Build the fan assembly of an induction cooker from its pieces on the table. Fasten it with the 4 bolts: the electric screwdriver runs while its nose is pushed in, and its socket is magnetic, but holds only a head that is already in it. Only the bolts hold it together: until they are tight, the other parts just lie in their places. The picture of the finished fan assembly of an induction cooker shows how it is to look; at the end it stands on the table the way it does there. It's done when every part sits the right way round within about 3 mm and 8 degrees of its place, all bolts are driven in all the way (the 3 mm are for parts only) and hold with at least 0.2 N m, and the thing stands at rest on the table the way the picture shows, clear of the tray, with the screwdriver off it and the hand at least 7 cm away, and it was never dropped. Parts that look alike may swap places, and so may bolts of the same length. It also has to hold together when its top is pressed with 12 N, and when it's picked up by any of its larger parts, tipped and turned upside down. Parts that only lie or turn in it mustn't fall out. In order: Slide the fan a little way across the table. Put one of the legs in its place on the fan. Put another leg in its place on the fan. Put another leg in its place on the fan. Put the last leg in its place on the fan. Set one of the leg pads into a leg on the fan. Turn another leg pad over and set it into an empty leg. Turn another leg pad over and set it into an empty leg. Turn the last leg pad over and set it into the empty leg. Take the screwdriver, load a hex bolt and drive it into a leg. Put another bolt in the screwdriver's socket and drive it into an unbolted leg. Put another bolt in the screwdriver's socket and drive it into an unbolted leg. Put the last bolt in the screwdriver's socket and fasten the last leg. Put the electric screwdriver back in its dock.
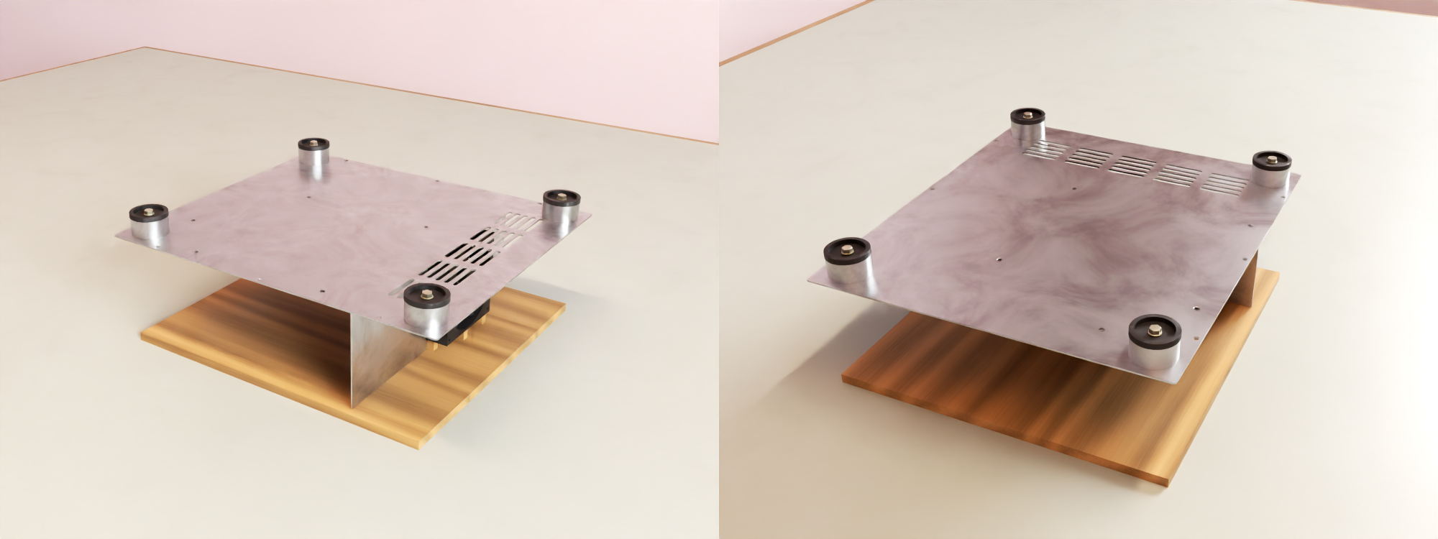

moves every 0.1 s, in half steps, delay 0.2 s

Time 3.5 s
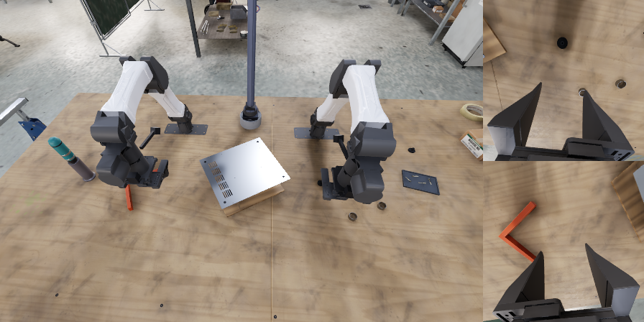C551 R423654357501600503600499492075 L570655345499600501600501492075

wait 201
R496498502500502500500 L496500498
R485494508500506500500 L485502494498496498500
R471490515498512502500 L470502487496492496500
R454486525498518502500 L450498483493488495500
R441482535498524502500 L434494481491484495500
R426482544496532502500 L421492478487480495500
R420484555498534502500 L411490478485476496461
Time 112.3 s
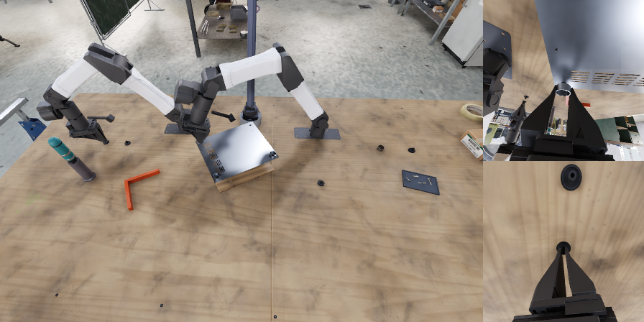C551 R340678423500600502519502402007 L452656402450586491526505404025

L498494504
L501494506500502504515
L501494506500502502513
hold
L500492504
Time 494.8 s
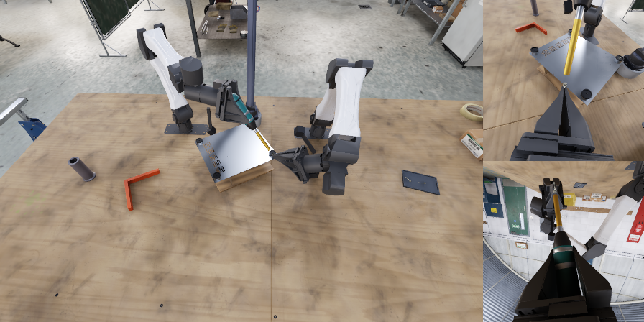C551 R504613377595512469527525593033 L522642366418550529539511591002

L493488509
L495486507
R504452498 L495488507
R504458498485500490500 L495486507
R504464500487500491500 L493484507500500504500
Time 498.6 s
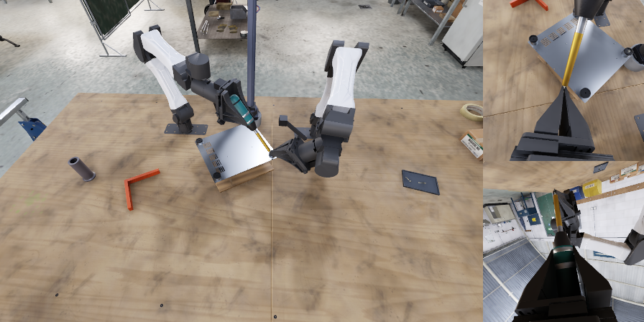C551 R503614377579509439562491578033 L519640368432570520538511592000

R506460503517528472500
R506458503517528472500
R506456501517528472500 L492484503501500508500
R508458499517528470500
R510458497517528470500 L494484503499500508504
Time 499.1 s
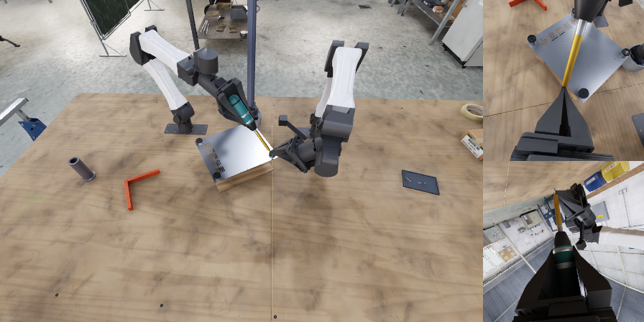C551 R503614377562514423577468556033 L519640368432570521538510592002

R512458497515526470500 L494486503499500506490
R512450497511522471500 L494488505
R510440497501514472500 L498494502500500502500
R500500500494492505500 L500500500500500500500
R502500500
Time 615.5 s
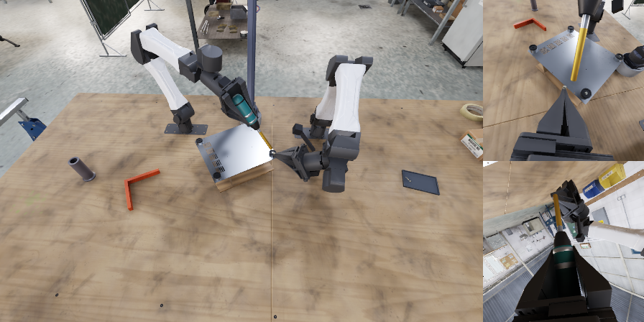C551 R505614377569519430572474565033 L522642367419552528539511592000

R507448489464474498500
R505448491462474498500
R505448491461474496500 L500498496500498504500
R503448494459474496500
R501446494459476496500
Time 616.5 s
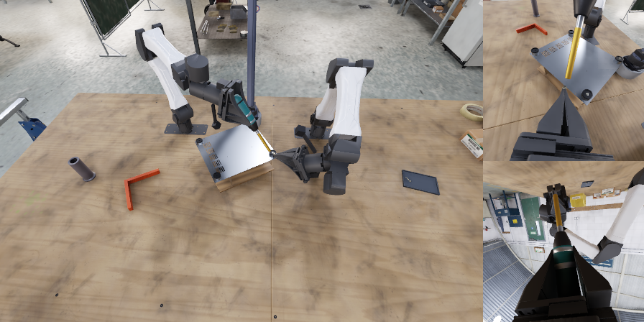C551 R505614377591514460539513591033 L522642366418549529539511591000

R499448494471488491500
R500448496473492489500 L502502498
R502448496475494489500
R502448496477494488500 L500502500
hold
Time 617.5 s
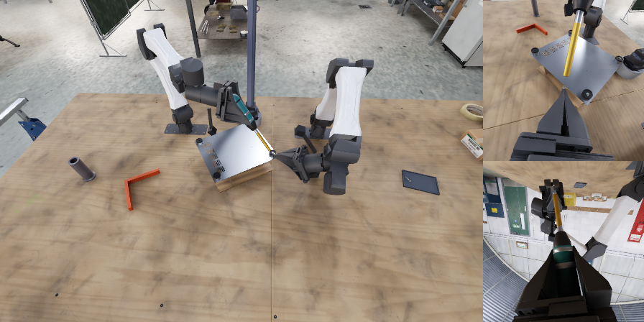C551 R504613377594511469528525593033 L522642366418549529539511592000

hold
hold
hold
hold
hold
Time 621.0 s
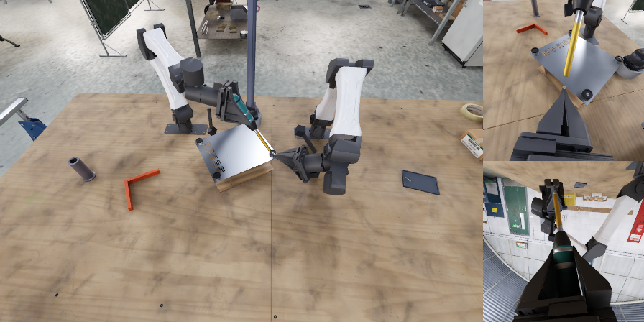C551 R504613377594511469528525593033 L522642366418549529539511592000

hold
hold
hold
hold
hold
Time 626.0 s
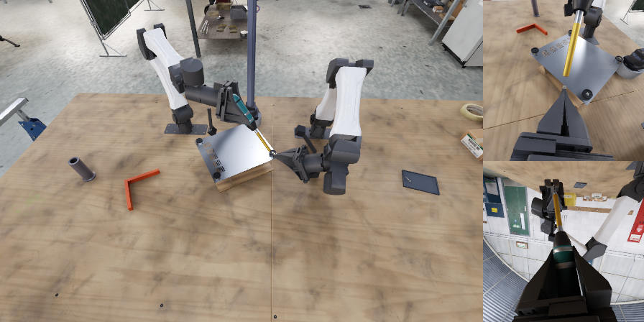C551 R504614377594511469528525593033 L522642366418549529539511592000

hold
hold
hold
hold
hold
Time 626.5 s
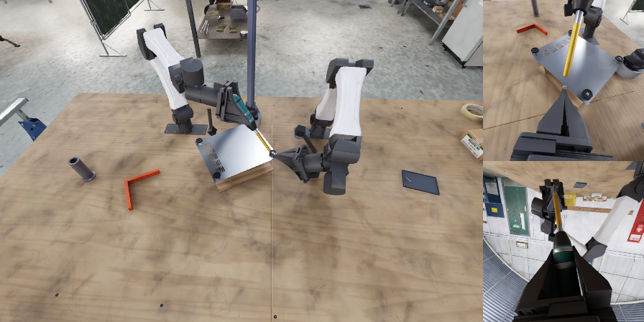C551 R504614377594511469528525593033 L522642366418549529539511592000

hold
hold
hold
hold
hold
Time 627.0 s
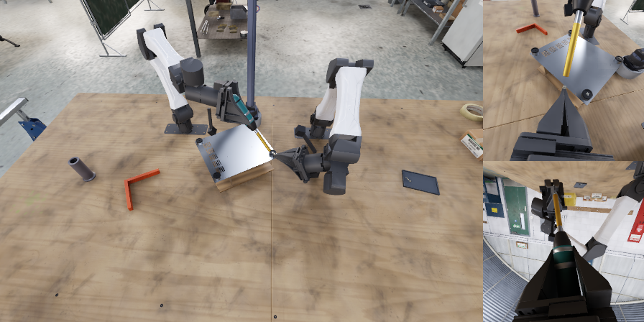C551 R504614377594511469528525593033 L522642366418549529539511592000

hold
hold
hold
hold
R504450496 L498500500
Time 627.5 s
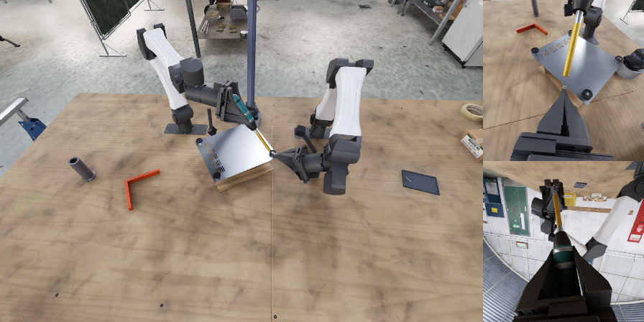C551 R504614377594511469528525593033 L522642366418549529539511592000

R504448496483498490500 L492494505
R506448497 L489492505498502500500
L487488507
R504444496483500488500 L489488505
L492488503496500500500
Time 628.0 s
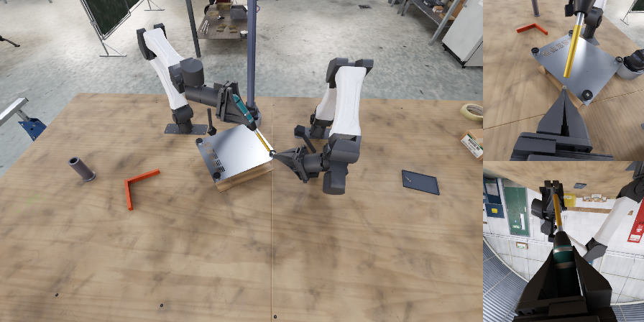C551 R504614378594512469527525593033 L521642367418549530539511591000

R503446494 L494488503
R506452495485500490500 L496484502496500502500
R506460495487500491500 L496484504498500504500
R503468494489500493500 L492482505501500506500
R504468496489500493500 L493482507501500508500
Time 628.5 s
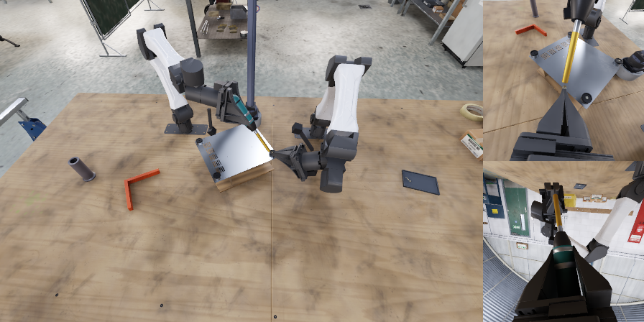C551 R504614377594513468528524593033 L520640367418549529540511591000

R506466495489500491500 L495484509501500506500
R503464494
L497492506
L492494503502500504500
L492492499
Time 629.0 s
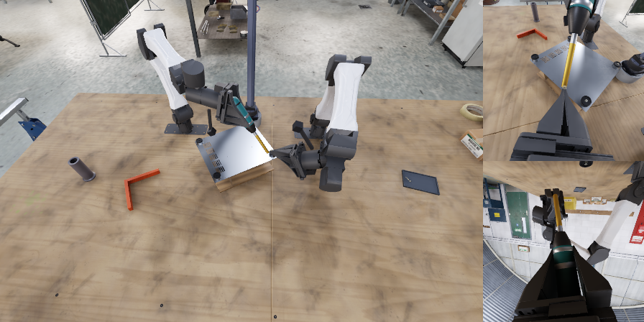C551 R503616377594515468528523593033 L519639368417547529539512591000

L492494499
L494496501
L496496502
L497496506
L497498508
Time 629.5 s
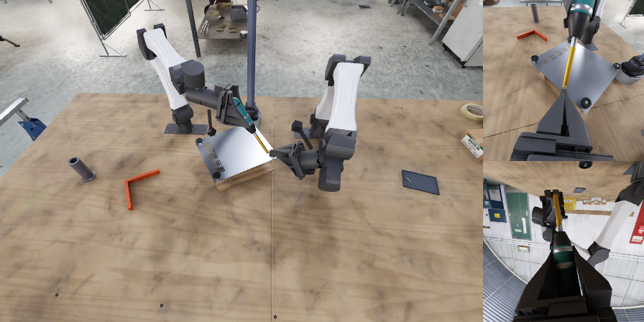C551 R503617377594515468528522593033 L518638368417546530539512591000

L496498504
L494496499
L494494497
L493494495
L496496496
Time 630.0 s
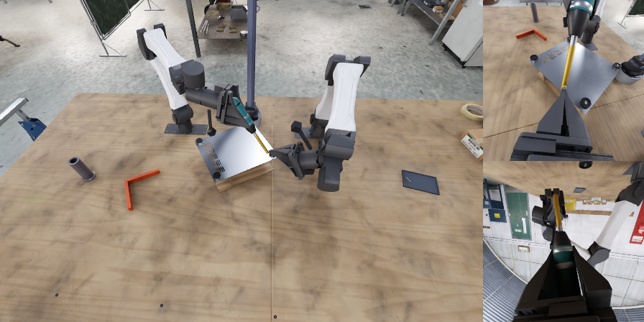C551 R503617377594515468528522593033 L518639369417546530539511591000

R506456495 L496496498498500498500
R506454495 L496496500495500494500
R506450495 L498494502491500487500
R506446497484500486500 L500490502486498481500
R508440497484502484500 L500488500485496477500
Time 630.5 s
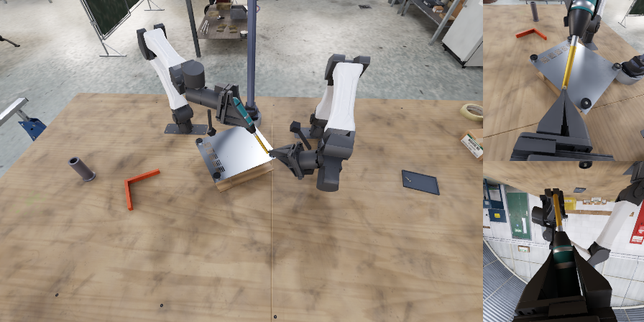C551 R504617377594515468528522593033 L518639368418549530539511591000

R510436497486506479500 L500488498485496477500
R510434499489510477500 L500490498488498479500
R506432501493516473500 L498492498488498481500
R504430502497520470500 L498492498491498487500
R502430502500524466500
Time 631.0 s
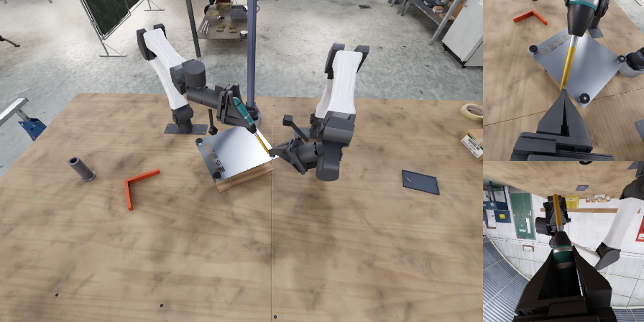C551 R504616377592513463535517592033 L518638369427564523539511591000

R504430500504526465500 L500494500
R504430502506528465500 L500496500498500498500
R504430500506528465500
R504432502508528465500
R504434500510528465500 L500496500
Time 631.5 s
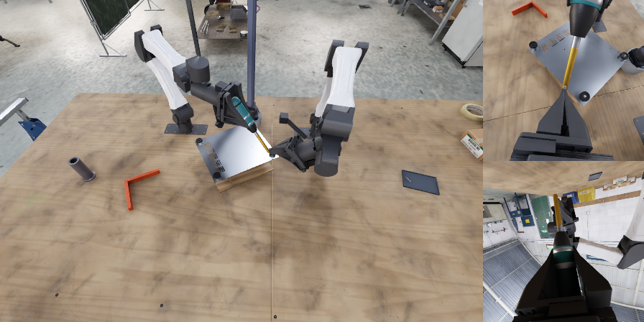C551 R504616377582511444556496583033 L518638369429568521539512591000

R506436499510528465500
R506434497510528465500
R508432497510528465500
R510430495510530463500 L500498502
R510430495510530463500
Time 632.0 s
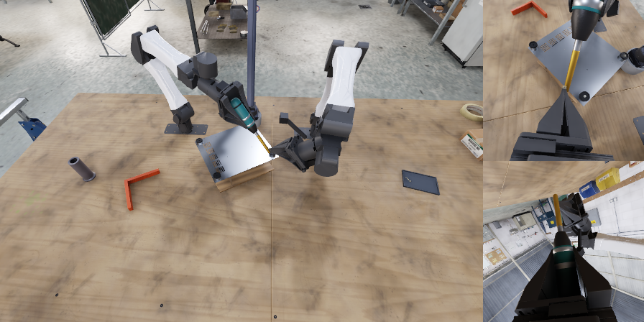C551 R504617378568514428573474563033 L518638369429568521539512591000

R510432495512530462500
R510432495512530462500 L498500502
R510428495506524465500 L500502500
R509418493496514466500 L504508498497500494500
R509408493486508467500 L510516495497498490500
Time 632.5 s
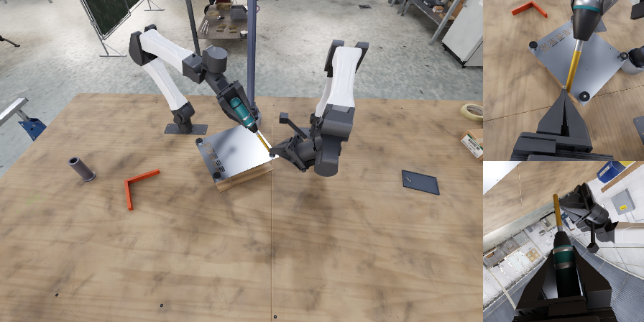C551 R503616377549521416581455536033 L518638368429568521539512591000

R509398493482504466500 L511522493497498488500
R511392493482504464500 L510522495497500490500
L508518497499500492500
hold
L504512500
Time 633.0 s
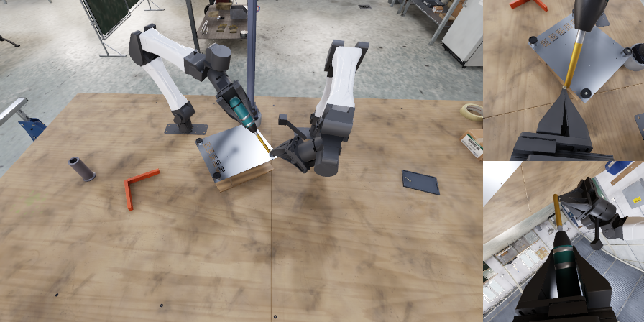C551 R503616377545522413583453531033 L519640367432571519538512592000

hold
hold
hold
hold
hold
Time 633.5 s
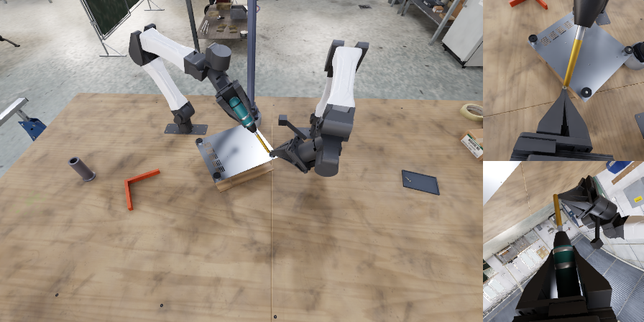C551 R502616377545522413583453531033 L519640367433571519539512591000

hold
hold
hold
hold
hold
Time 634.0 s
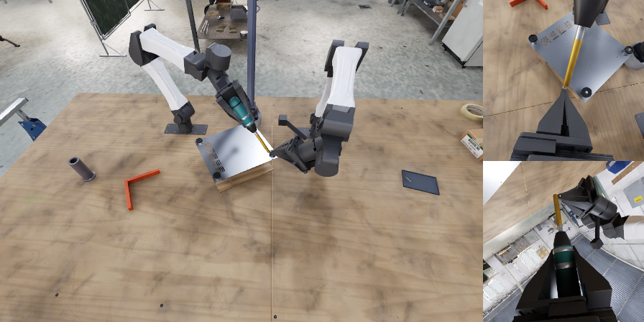C551 R502616377545522413583453531033 L519640367433571519539512591000

hold
hold
hold
hold
hold
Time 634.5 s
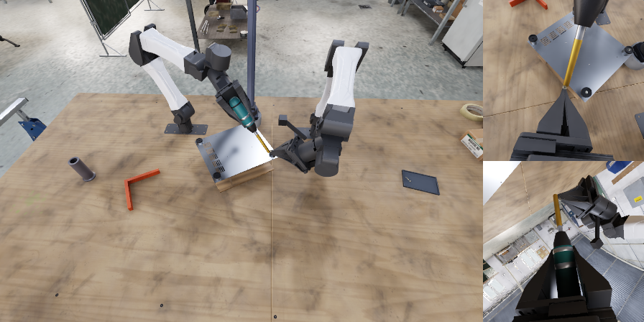C551 R502616377545522413583453531033 L519640367433571519539512591000

hold
hold
hold
hold
hold
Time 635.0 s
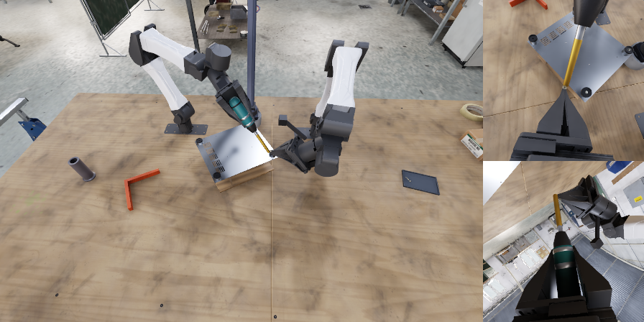C551 R502616377545522413583453531033 L519640367433571519539512591000

hold
hold
hold
hold
hold
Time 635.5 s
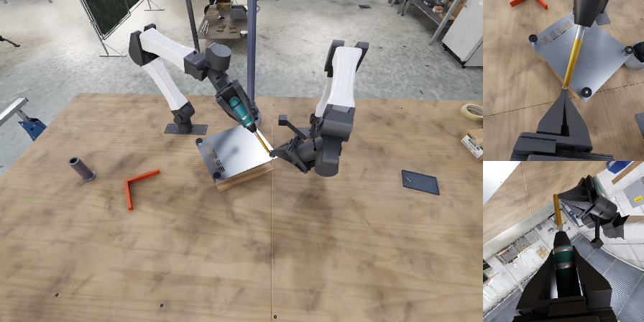C551 R502616377545522413583453531033 L519640367433571519539512591000

hold
hold
hold
hold
hold
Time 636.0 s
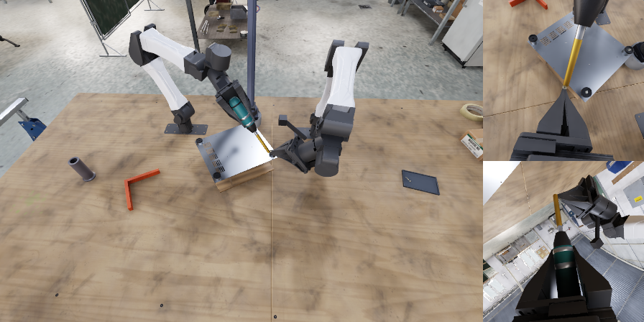C551 R502616377545522413583453531033 L519640367433571519539512591000

R513404494484500468500 L504510500
R512426497487500475500 L502506500500500498500
R510440499490500481500 L502506500502500502500
R508440497488496483500 L506510499504500504500
R508438497486492485500 L508514499507502509500
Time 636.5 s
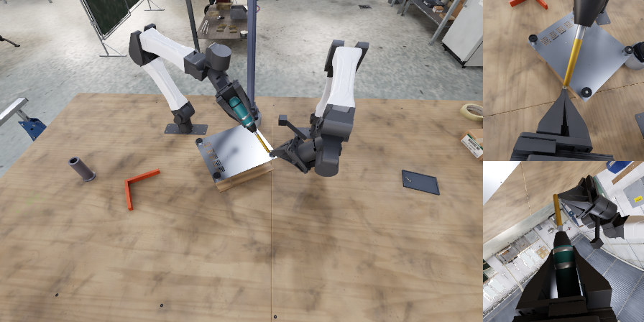C551 R502616377545522413583453531033 L519640367433571519539512591000

R510436497483486488500 L510514499510504515500
R509434493479482490500 L510512499514504521500
R509434491475478493500 L508508499515502523500
R511438489473474495500 L508506497513502523500
R513446489474472497500 L506502499510500521500
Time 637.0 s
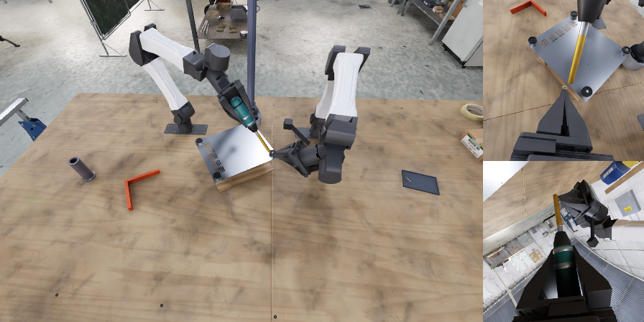C551 R503616377553522418582460542033 L521642367426563525540511591000

R513450489472472499500 L506502497510498517500
R513448489468472500500 L504500498507498513500
R513446489468472500500 L504502498507500509500
R511446491466472498500
R509446491466472498500 L502500500504498504500
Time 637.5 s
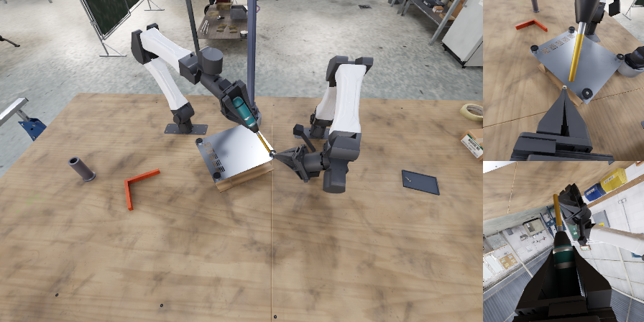C551 R505616376569520431572476565033 L522642366419551528538511592000

R509442491463472496500
R507440493461472496500
R506438495459472494500
R504440496459474494500
R502442496459474494500 L502498498500500502500
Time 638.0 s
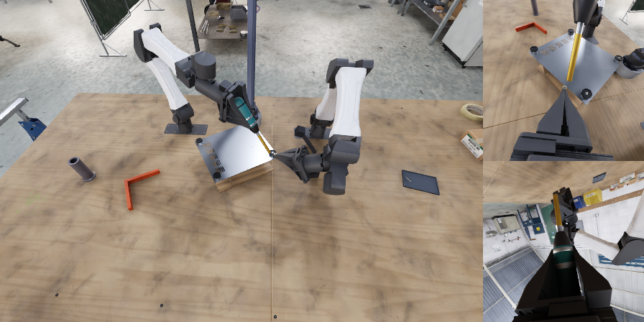C551 R505616377582517446555495583033 L522643366418550529539510592000

R502442496459476494500
R502442496461480492500 L500498496
R502442496465482492500
R500446496467484492500
R499446494469486489500 L499498494498498502500
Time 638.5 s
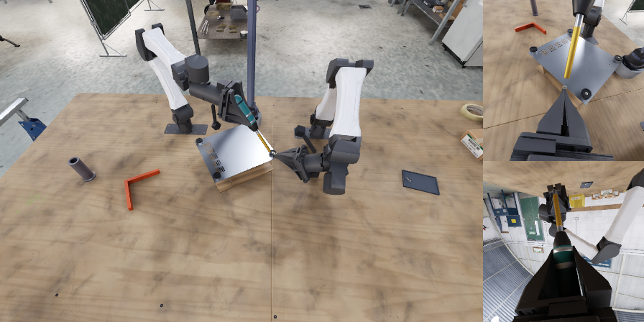C551 R505614377591513460538514591033 L522643367418549529539510591000

R501448494471490489500
R504450496473492489500
R504452498477494490500 L500496496
R502452496479494490500
hold
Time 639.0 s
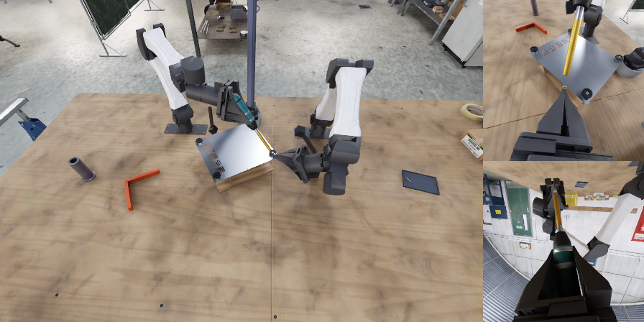C551 R504613377594511467529524593033 L522643366418550529539511591000

R502452496481496488500 L500498496
hold
hold
hold
hold
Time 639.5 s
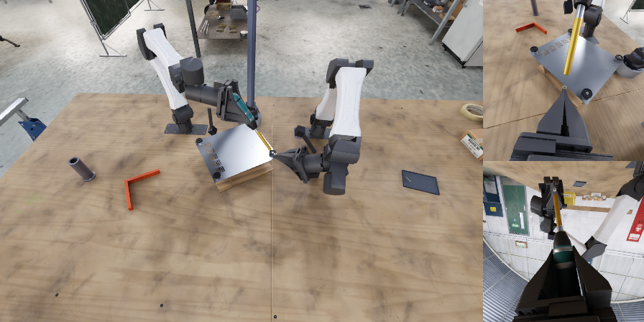C551 R504613378595510469527525593033 L522643366418550529539511591000

hold
hold
hold
hold
hold
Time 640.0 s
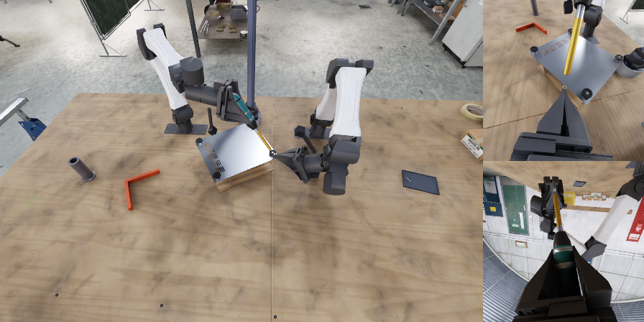C551 R504613378595510469527525593033 L522643366418550529539511591000

hold
hold
hold
hold
hold
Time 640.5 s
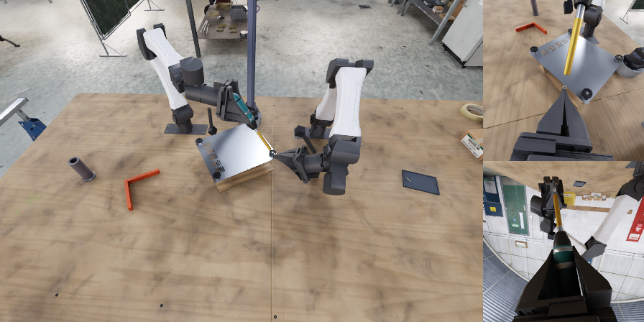C551 R504613378595510469527525593033 L522643366418550529539511591000

hold
hold
hold
hold
hold
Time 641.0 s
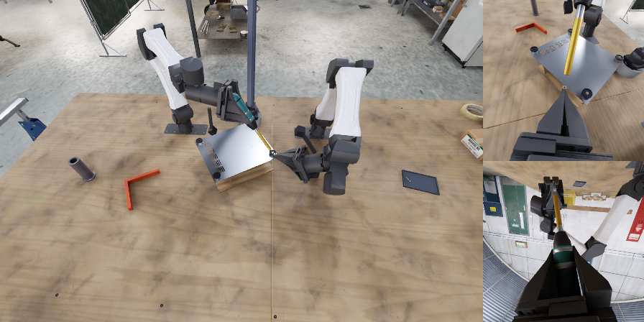C551 R504613378595510469527525593033 L522643366418550529539511591000

hold
hold
hold
hold
hold
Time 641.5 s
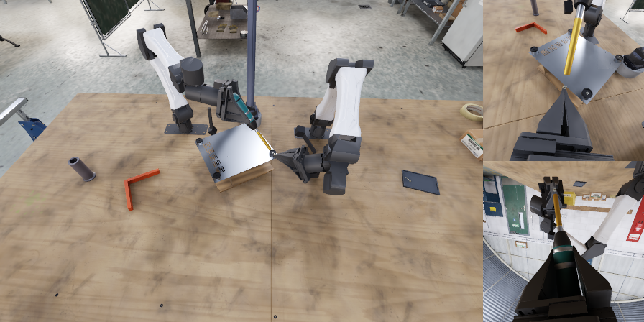C551 R504613378595510469527525593033 L522643366418550529539511591000

hold
hold
hold
hold
hold
